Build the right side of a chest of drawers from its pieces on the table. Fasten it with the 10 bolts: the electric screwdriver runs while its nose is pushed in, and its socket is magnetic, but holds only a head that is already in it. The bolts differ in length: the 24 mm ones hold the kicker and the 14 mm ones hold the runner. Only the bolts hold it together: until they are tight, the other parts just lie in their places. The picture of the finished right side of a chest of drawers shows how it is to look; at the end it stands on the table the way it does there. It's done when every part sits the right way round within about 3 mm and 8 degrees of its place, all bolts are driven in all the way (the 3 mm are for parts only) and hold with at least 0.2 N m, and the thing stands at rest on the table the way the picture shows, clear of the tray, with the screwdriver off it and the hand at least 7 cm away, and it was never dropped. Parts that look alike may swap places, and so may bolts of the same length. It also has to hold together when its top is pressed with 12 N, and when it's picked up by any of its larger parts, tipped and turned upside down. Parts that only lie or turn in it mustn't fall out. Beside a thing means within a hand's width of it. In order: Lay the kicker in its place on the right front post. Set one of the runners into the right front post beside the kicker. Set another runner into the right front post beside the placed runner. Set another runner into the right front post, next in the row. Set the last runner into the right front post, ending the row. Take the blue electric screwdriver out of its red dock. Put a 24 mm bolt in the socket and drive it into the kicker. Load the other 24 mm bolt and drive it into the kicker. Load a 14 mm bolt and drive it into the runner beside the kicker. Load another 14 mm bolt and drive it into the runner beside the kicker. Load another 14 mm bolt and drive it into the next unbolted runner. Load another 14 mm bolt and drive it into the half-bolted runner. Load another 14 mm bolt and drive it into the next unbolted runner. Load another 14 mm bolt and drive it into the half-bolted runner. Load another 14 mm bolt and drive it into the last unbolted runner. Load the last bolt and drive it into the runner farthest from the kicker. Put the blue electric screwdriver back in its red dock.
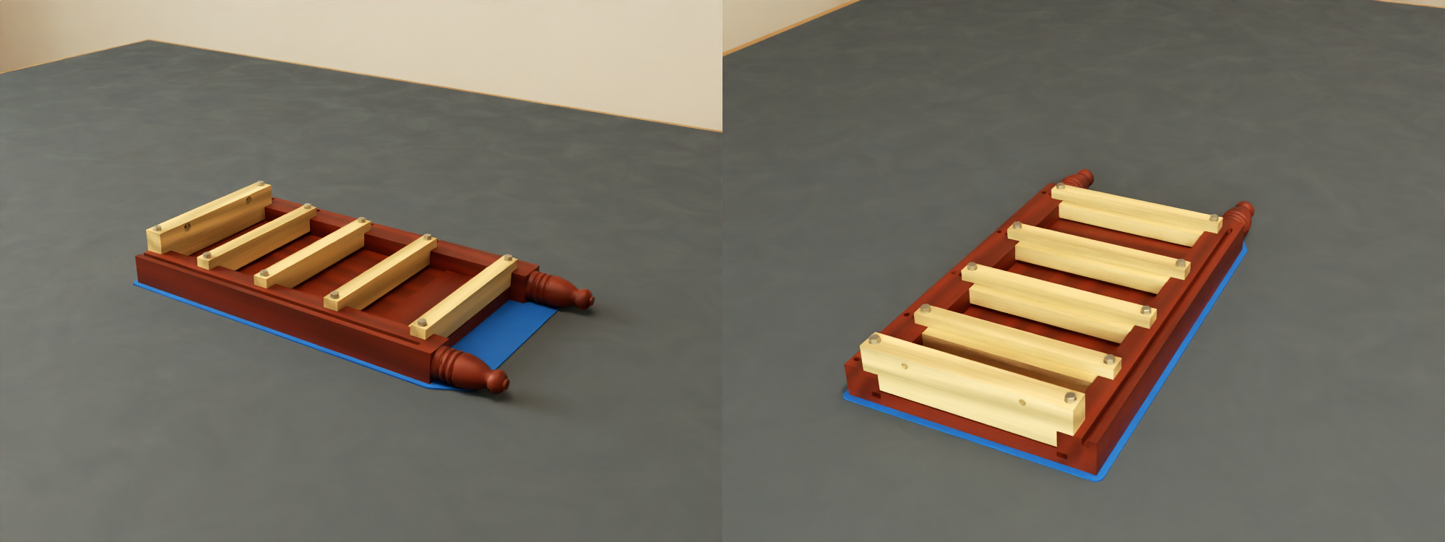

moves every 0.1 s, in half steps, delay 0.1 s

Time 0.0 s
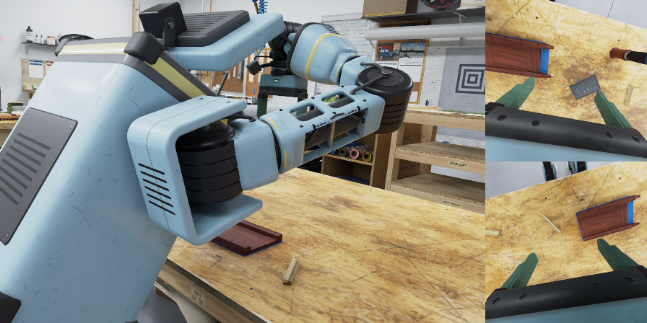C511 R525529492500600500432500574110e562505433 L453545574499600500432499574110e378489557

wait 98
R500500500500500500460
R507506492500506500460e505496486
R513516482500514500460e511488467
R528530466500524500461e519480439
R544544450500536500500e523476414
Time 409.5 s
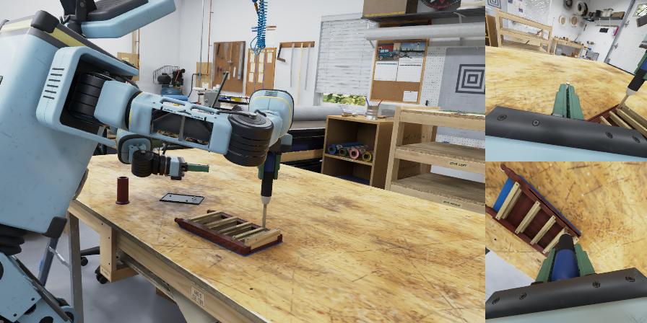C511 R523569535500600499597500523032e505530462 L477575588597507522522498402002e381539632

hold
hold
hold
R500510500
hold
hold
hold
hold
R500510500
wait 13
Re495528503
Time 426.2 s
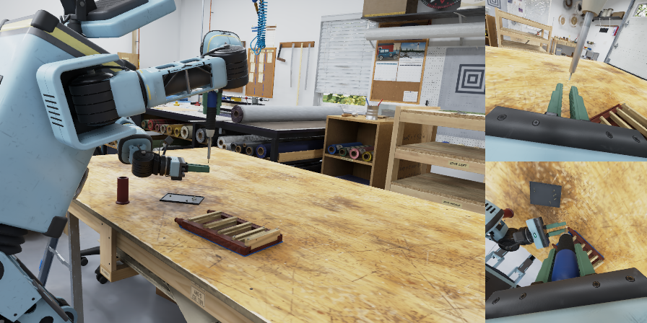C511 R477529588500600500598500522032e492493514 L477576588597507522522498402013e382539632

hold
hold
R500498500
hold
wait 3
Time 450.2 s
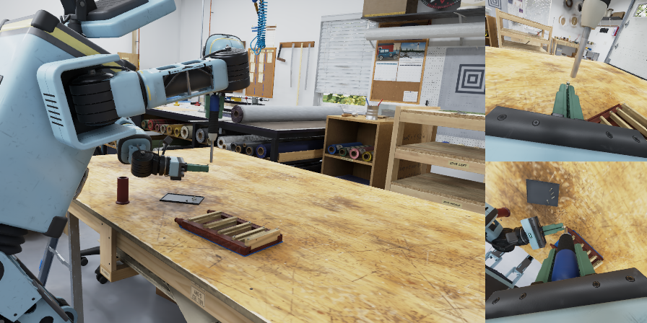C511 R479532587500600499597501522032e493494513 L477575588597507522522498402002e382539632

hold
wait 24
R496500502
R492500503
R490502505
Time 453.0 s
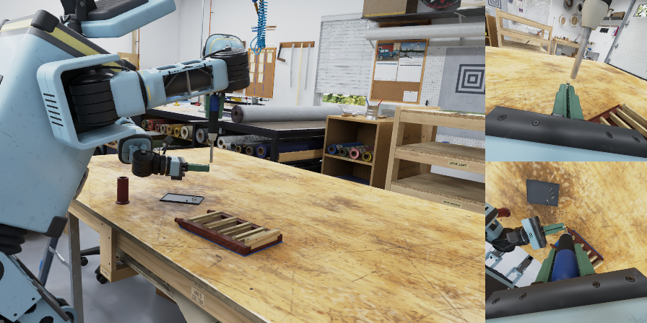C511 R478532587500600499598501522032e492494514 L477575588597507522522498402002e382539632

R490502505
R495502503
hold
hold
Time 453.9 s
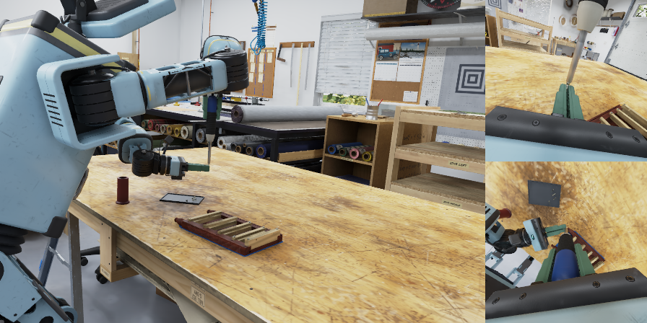C511 R477533588500600499597501522032e492495515 L477575588597507522522498402002e382538632

hold
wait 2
R500500500
R500504500
R500506500
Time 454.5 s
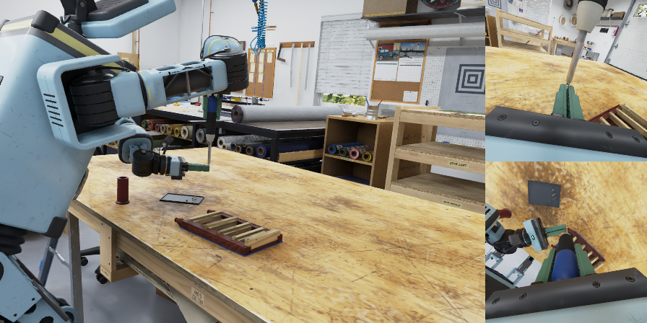C511 R477534588500600499597501522032e492495515 L477575588597507522522498402002e382538632

R500506500
R500508500
R500512500
R498512499
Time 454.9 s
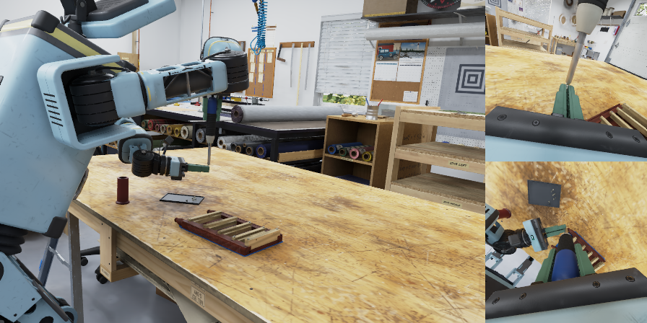C511 R477535588499600499597501522032e492495515 L477576589597508522522498403002e382538632

R500510500
R499508502
hold
hold
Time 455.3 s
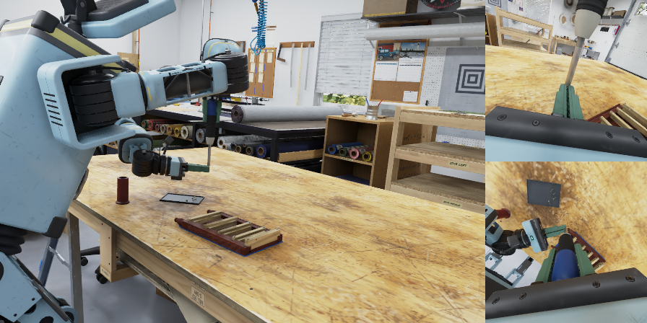C511 R477536588500600499597500522032e492496515 L477576589597508522522498403001e382538632

hold
R500502500 L501496498501500498505
R500498500
R500494500
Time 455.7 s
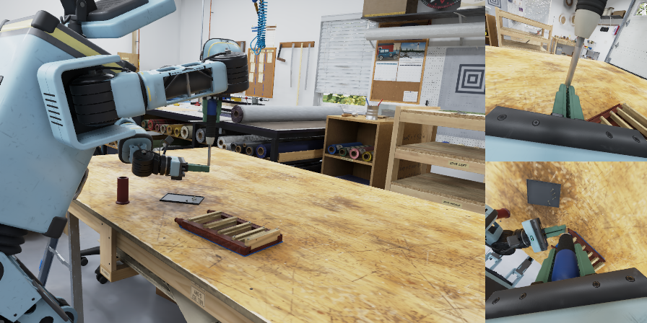C511 R477535588500600499597500522032e492496515 L477575588597507522522499402002e382538632

hold
hold
hold
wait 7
L498500499500500500514
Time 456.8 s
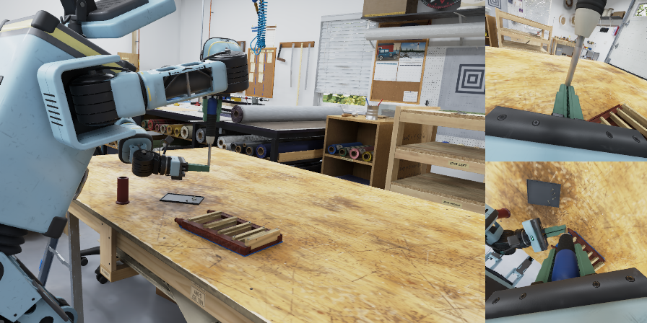C511 R477535588500600499597500522032e492495515 L477575588597507522522499402001e382538632

L498500499500500500512
L500500500
hold
hold
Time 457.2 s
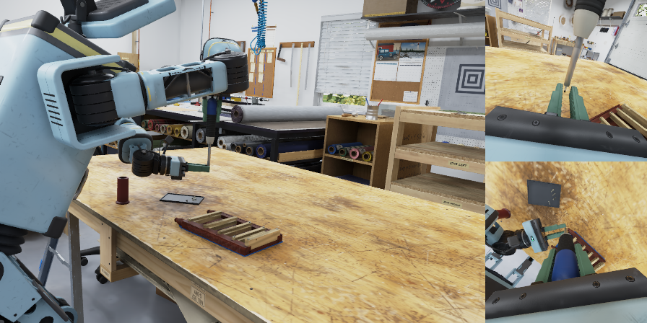C511 R477535588500600499597501522032e492496515 L477575588597507522522499402013e382538632

hold
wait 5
R500494500
R500492500
R500490500
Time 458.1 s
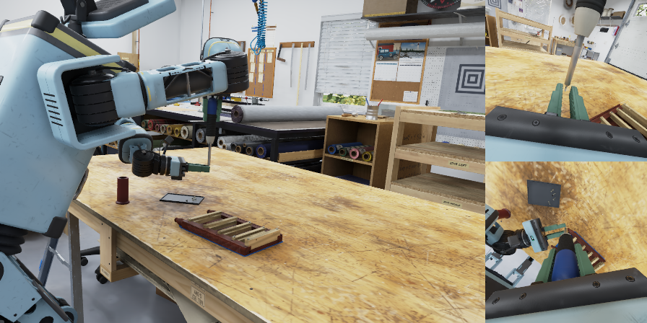C511 R477535588500600499598501522032e492495515 L477575588597507522522499402013e382538632

R498486499
R498482499
R499480502
R499482502
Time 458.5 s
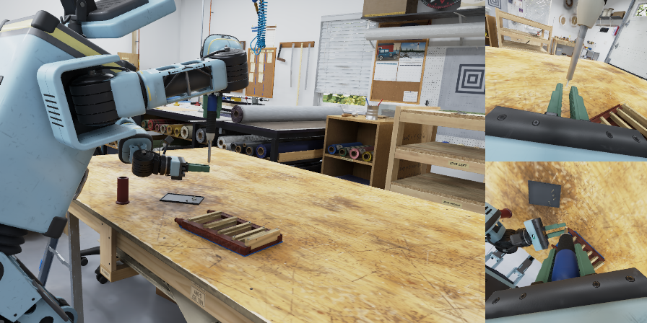C511 R477531588500600499598500522032e491494515 L477575588597507522522499402013e382538632

R500484500
R500488500
hold
hold
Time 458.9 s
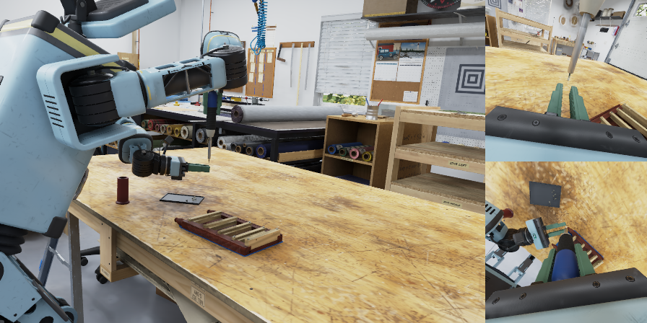C511 R477529588500600499597501522032e491493515 L477575588597507522522499402013e382538632

hold
hold
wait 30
R500500494 L493500499
R503502487 L483498495498500499494
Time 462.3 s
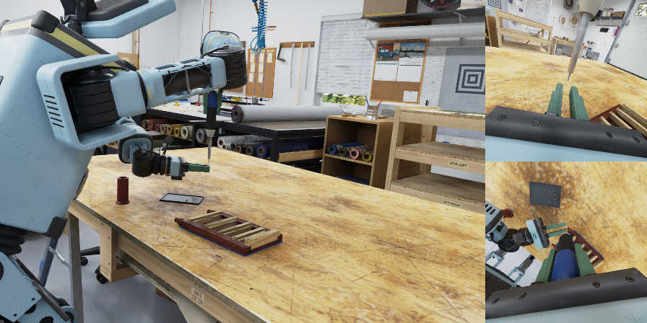C511 R477529588500600499597500522032e491493515 L477575588597507522522499403013e382538632

R506508476e515498474 L474500496492500501500
R510514464 L467504498480498504500
R514520451 L472508505461494508500
R517524441 L487516512440490511500
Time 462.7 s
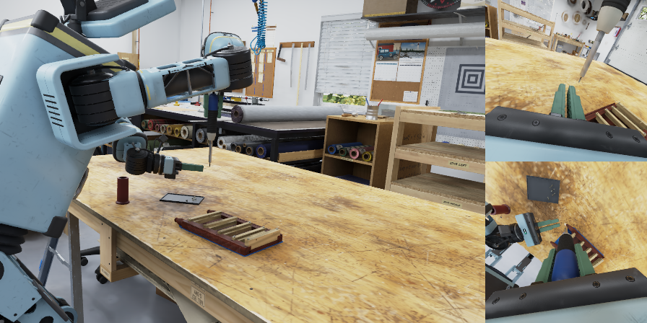C511 R479533580500600500598500522032e496494507 L471576588596514522525483405005e377539635

R517524438 L497518519428486512500e470508513
R516524437 L498520520424482513500
R513524437 L500518521423476515500
R513524440 L500518521423472515500
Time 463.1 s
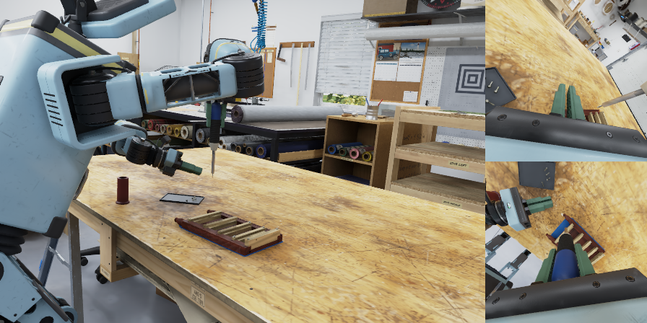C511 R482539566500600500598500522032e502498493 L470580593591537521541438432005e370542637

R513526440 L500518521427468513500e487506502
R512526438 L499518523430464516500
R512524438 L497518521432460517500
R512522438 L496520520434456517500
